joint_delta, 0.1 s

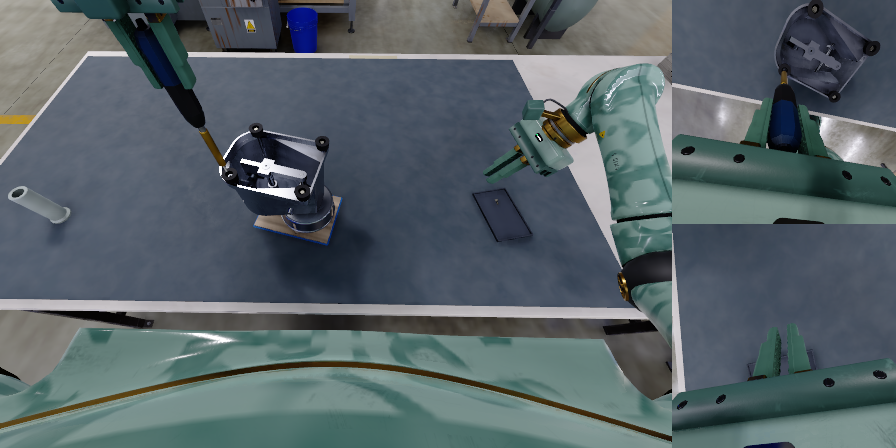R joints 40 39 -12 82 122 -136 -35, 493 -332 906, -5 46 -89, 99 17 3, 10. L joints 114 46 -84 107 156 -132 -68, 436 211 1156, -1 0 -100, 0 -100 0, 28. Torso joints 334. Base. Head 1 62. Camera 132 2 1350, 46 1 -89, 2 -100 0

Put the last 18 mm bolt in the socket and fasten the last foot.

R494492519502449461293501 L502500500499502499500490 B500500500
